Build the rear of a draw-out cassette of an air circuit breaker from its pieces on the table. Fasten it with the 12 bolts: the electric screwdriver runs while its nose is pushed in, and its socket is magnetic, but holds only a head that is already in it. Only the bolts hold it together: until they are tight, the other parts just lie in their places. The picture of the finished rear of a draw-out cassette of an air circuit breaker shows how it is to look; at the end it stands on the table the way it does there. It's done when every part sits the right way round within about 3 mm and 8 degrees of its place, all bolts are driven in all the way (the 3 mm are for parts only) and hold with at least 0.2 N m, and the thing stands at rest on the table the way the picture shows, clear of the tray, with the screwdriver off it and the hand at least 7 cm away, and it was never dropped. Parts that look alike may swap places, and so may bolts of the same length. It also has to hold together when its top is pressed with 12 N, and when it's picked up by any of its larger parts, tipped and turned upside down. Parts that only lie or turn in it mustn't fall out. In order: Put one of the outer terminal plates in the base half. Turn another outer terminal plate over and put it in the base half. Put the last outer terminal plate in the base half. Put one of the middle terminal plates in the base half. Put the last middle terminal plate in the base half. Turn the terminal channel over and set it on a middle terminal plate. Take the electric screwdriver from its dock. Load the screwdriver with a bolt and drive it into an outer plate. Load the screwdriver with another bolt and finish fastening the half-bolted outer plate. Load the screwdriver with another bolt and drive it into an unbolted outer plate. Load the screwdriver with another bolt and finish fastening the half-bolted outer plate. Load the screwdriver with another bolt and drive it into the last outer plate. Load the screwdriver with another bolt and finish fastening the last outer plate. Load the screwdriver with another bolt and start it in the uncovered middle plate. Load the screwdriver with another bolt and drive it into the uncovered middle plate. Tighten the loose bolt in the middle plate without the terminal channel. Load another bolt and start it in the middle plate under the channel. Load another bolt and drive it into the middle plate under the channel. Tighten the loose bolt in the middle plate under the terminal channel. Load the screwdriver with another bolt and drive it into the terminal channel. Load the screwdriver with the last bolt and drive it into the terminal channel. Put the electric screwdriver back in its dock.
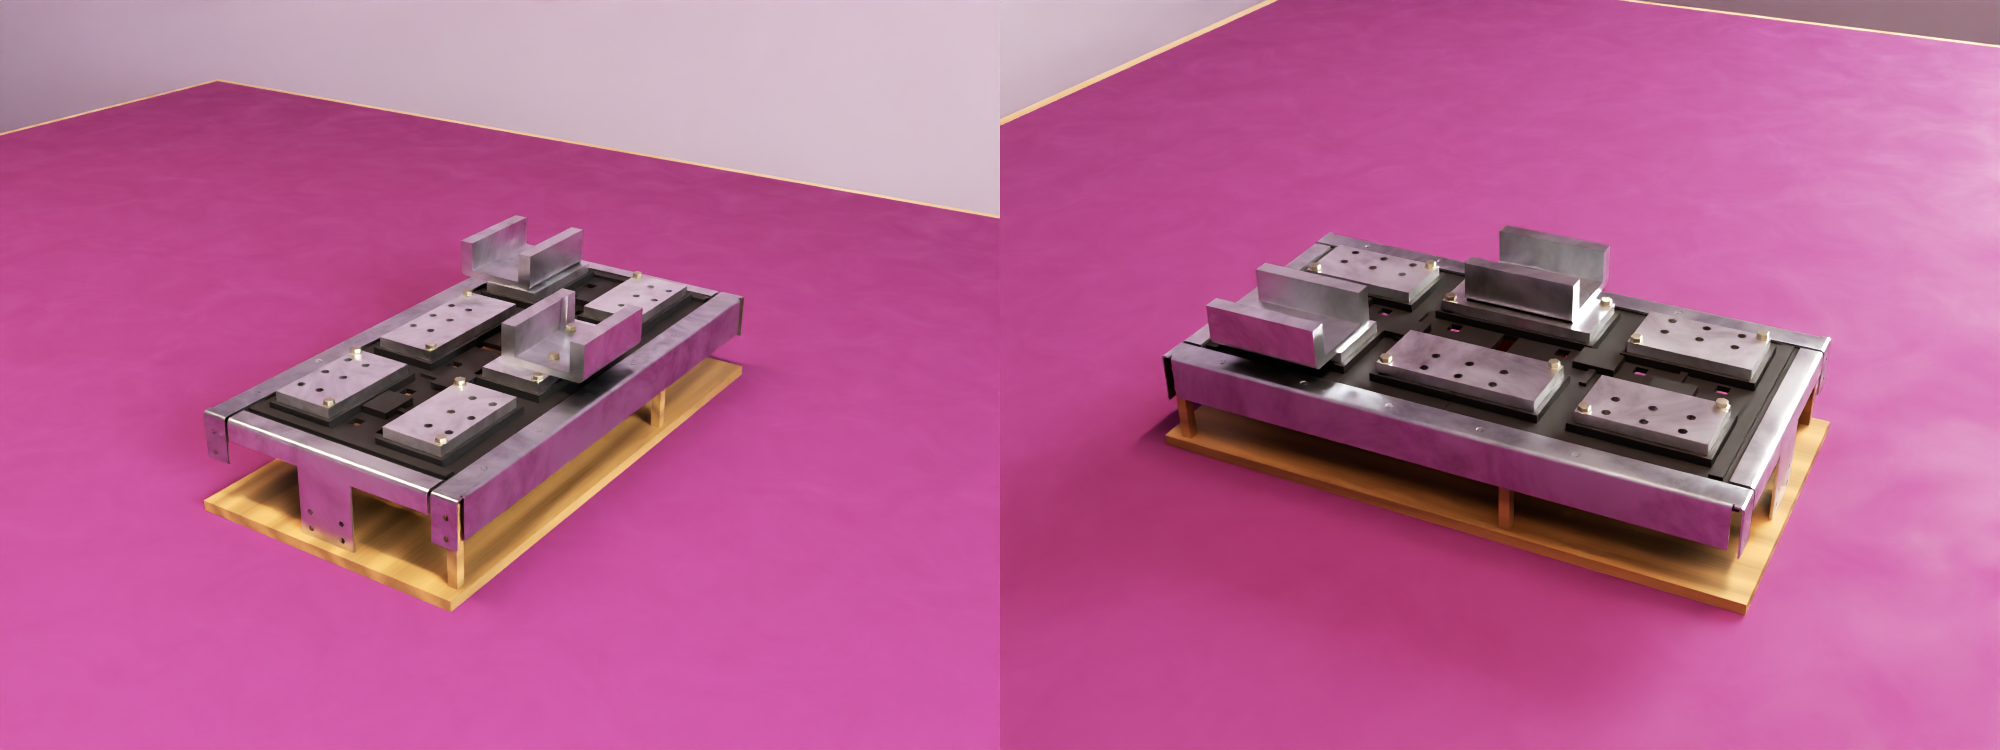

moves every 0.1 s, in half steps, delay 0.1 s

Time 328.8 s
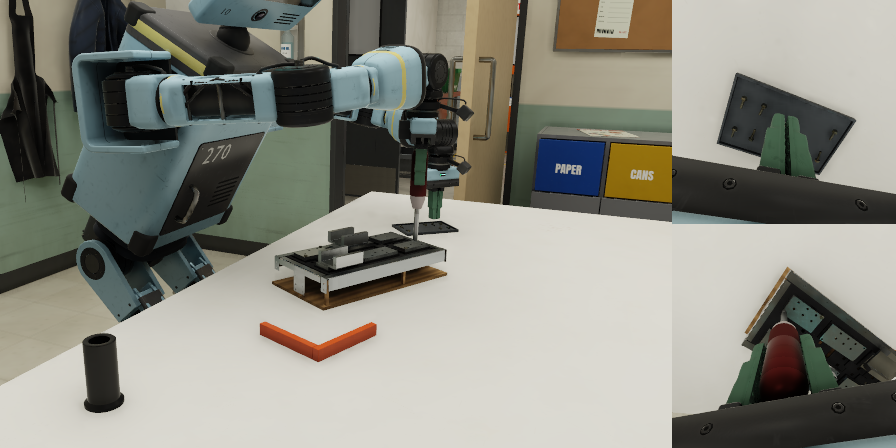C515 R543560558500600500493500400034e486515507 L565598637500600499414500449002e523534701

L500502500502418499500
L500502500502416499500
L500500500500416500500
L500500500498416501500e500498500
L500500500500416500500
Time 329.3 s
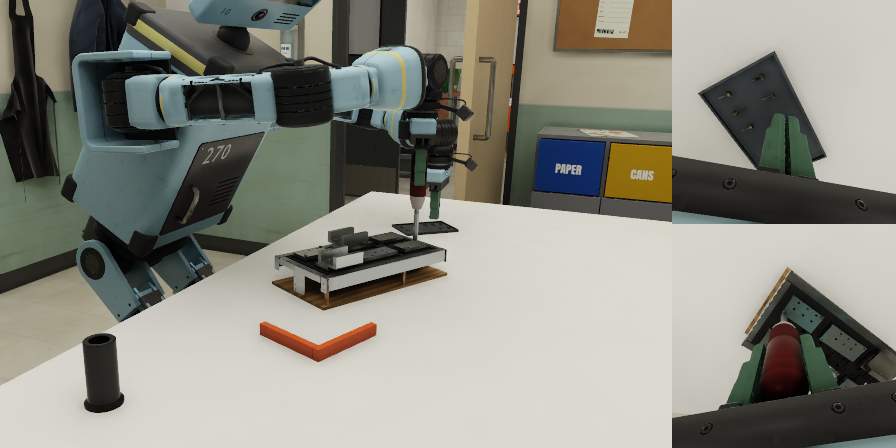C515 R543560558500600500494500400034e486515506 L565598637501600500471500404002e523535701

R500510500 L502500499500416500500
L500502500500416500500
L500502500500418500500
R500510500 L502500499500432500500
L502502499500452500500
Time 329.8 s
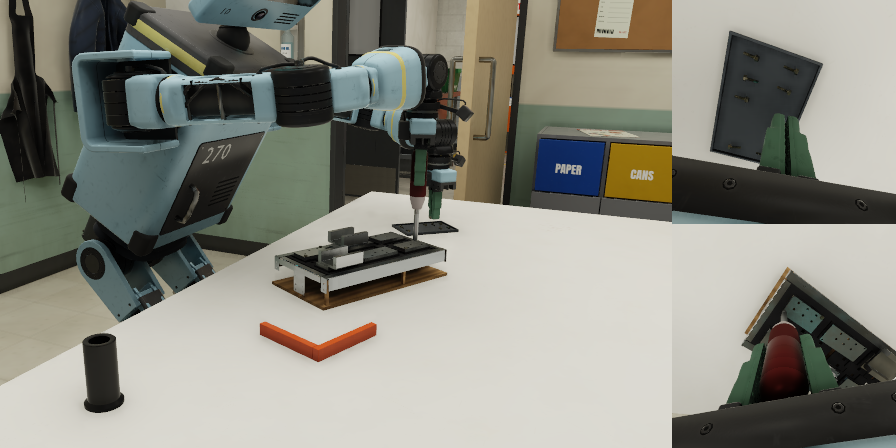C515 R543560558500600500493500400034e486515506 L565598637501600500547500412002e523536701

L500502500500474500500
L500500500
hold
hold
hold
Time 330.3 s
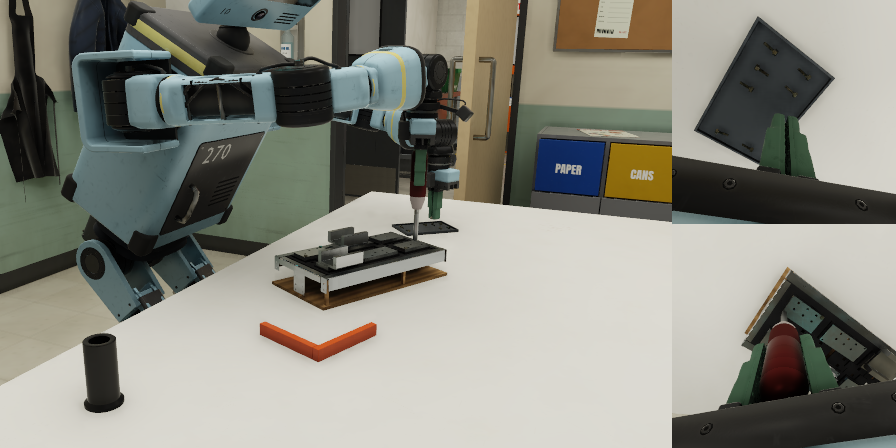C515 R543560558500600500493500400034e486515506 L565598637501600500566500425002e523537701

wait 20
L502500499
R500504500 L506496494497498503500e504492499
R500496500 L510488486491494505500
R500484500 L515478478487490507500
R502472499502500499500 L519470470482486509500
R505454502506500498500 L521462463479484512500
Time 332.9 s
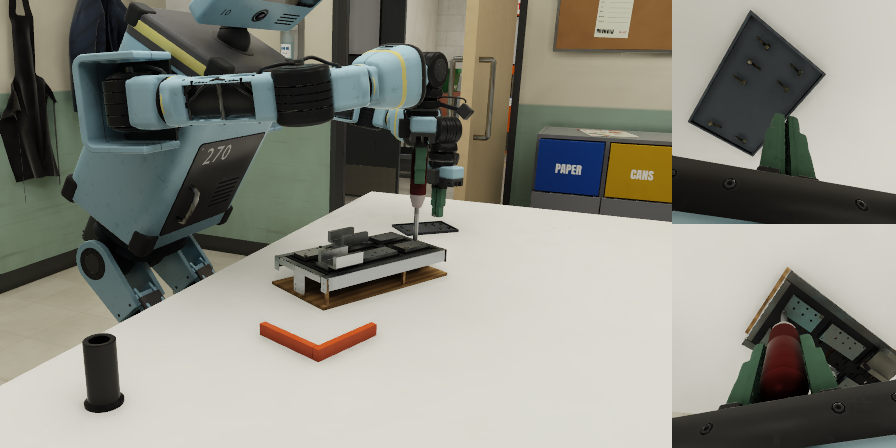C515 R543559558500600500493500400034e486514506 L567595634498600495569498428002e524535700

R506448506511500496500 L523456458476482515500
R515448514516500492500 L524454453474482516500
R524450521524500489500 L524456453474482518500
R533450528529500487500 L522454454476482517500
R541454532531500485500 L518454455477482519500
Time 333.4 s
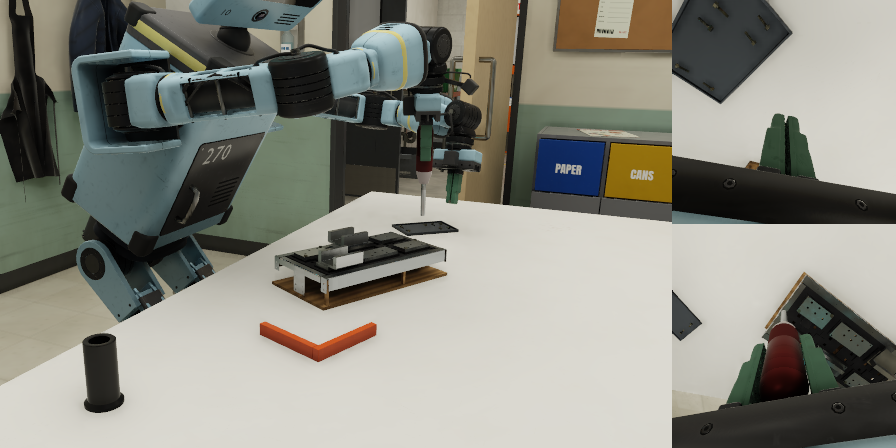C515 R546546561505599513494513401034e485510506 L574584623487595471581493442002e528535695

R545460537533500484500 L514452457477484519500
R546466541534500483500 L510452458477484519500
R548472545534500483500 L504452458479486518500
R547480547533500484500 L499458460483488517500
R544490546529500485500 L497466467488492513500
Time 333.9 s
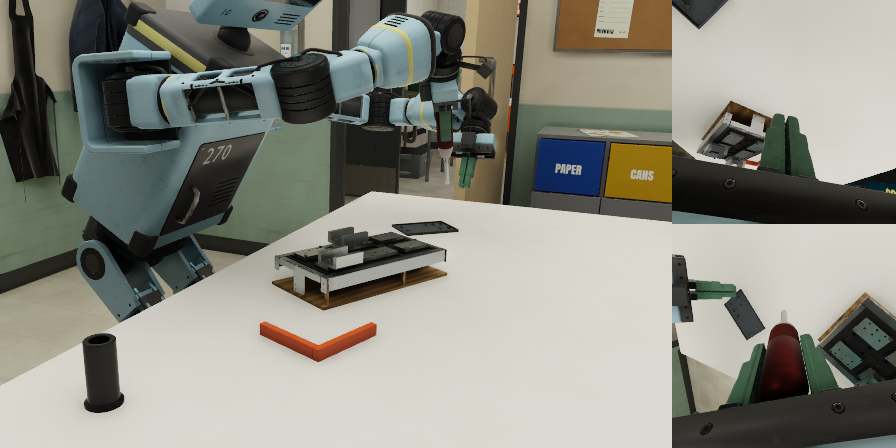C515 R558536571518589543498544410034e487513509 L577571611478583450590497456002e531535688

R539498543528500488500 L496474476492494507500
R528506537522500490500 L495482487
R517510530514500493500 L495490493
R509508518507500495500
R505506509 L499500498501500502500
